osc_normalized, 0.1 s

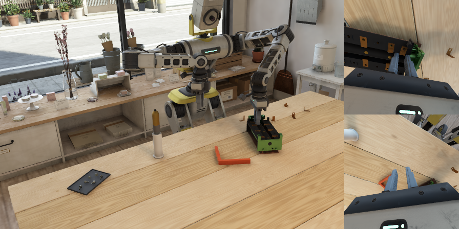R 329 -210 183, 0 -1 -100, -65 76 0, 23. L 432 42 77, 0 -1 -100, -90 44 0, 17. Base. Camera 1536 -977 760, -82 42 -40, 48 88 -5

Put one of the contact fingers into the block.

[0.000, 0.000, 0.000, 0.000, 0.000, 0.000, 0.58, 0.000, 0.000, 0.000, 0.000, 0.000, 0.000, 1.00, 0.000, 0.000, 0.000]
